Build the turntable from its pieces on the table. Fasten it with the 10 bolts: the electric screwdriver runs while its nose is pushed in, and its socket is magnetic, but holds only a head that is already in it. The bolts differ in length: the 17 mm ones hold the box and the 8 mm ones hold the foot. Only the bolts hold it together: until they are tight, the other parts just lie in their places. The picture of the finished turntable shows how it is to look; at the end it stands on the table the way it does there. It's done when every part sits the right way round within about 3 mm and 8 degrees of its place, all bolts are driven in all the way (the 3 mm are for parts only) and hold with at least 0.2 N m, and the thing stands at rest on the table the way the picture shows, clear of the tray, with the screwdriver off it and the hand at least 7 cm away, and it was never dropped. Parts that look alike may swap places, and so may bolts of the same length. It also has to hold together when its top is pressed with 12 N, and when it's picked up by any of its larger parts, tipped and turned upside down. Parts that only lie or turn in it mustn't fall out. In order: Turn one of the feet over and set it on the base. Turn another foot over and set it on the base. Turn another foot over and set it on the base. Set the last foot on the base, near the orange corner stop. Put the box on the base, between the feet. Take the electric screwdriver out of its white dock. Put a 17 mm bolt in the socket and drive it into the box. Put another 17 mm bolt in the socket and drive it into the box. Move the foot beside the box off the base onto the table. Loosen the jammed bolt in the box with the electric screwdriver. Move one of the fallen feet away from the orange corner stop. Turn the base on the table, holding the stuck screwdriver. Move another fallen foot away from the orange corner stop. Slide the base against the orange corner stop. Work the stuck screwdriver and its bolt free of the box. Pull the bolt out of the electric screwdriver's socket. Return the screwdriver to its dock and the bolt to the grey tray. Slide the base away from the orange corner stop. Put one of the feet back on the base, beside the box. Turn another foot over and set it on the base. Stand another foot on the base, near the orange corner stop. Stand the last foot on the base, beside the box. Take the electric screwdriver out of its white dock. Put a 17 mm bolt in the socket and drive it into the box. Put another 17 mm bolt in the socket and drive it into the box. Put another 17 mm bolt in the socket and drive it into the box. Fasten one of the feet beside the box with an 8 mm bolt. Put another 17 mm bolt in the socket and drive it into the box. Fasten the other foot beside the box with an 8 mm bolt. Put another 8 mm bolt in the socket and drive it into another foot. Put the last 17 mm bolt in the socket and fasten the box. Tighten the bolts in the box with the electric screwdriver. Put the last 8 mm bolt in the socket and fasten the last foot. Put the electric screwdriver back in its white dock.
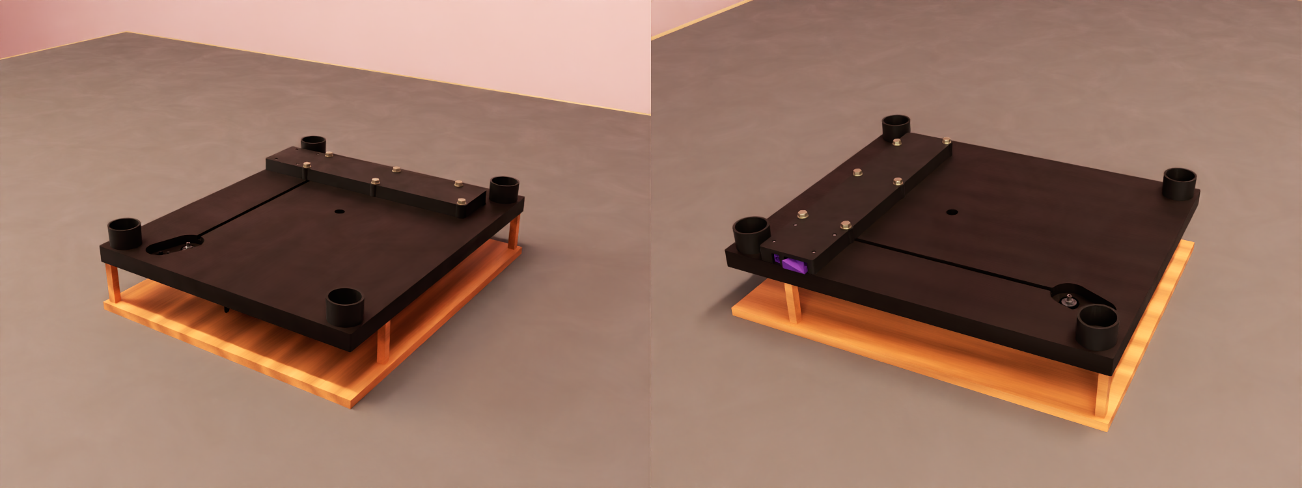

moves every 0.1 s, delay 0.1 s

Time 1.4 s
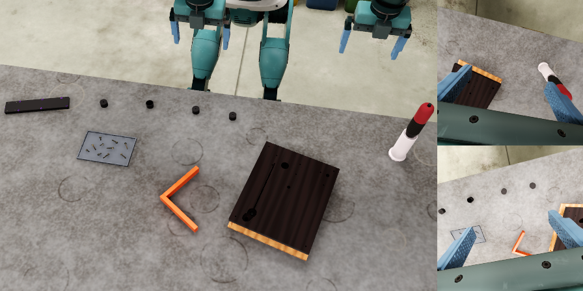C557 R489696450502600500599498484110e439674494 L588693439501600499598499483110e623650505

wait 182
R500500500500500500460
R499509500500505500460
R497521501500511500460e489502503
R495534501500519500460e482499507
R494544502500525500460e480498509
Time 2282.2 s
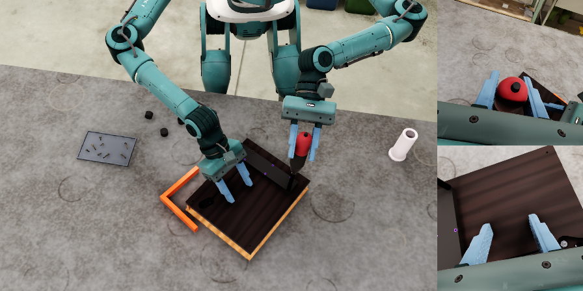C557 R516753378542578454428498430056e442704456 L547708373483551416402497518034e616689463

L493502502500501497500
L493502502
L493502502500500497500
hold
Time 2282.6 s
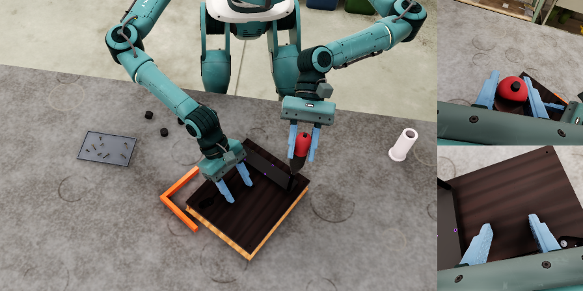C557 R516753378542578454428498430056e442704457 L547708372484551416402498518034e615689462

hold
hold
R497517500
hold
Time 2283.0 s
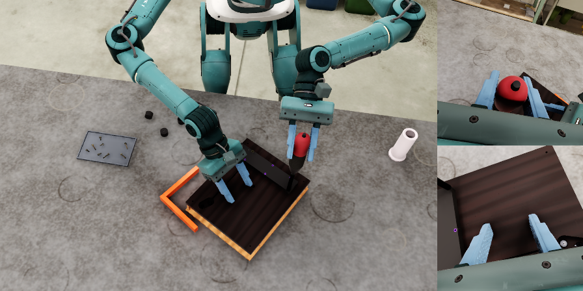C557 R516753378542578454428498430056e442704457 L547708372485551415401499517034e615689462

hold
hold
hold
hold
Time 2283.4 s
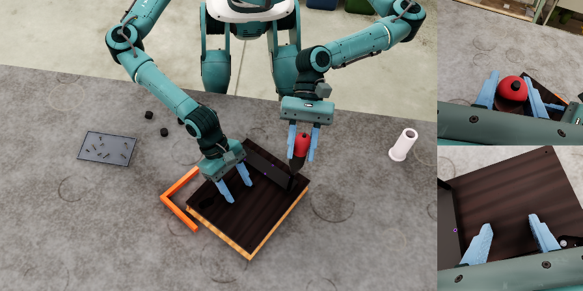C557 R516753378542578454428498430056e442704457 L547708372485551415402499517034e615689462

hold
hold
hold
hold
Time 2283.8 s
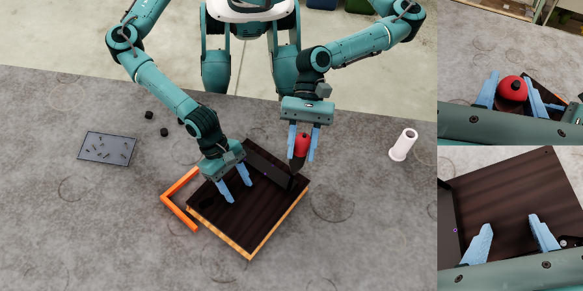C557 R516753378542578454428498430056e442704457 L547708372484550415402499517034e615689462

hold
L495502502
hold
L496503501
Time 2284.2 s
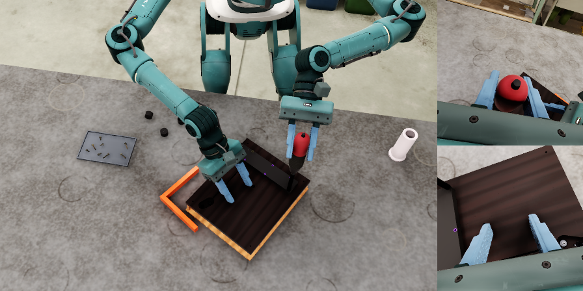C557 R516753378542578454428498430056e442704457 L546708373485550415402500518034e615689462

L496502501
hold
hold
hold
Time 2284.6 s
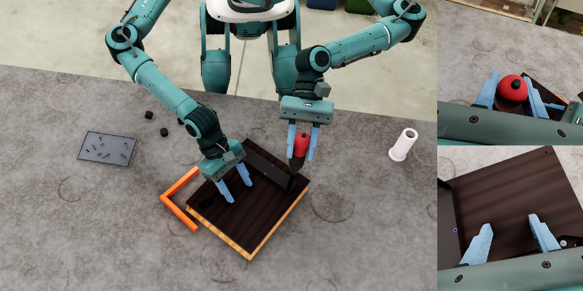C557 R516753378542578454428498430056e442704457 L546708373484550415402499518034e615689462

hold
L495502502
L495502503
L494503504502501497500
